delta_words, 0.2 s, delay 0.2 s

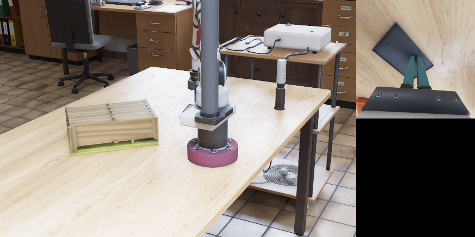R 67 742 2038, 0 100 0, 47 0 -88, 6. Camera 1517, -1 35 93, 100 2 0

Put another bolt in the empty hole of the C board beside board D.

R left 10 up 16 near 8 ccw 1 tipright 1 close 6
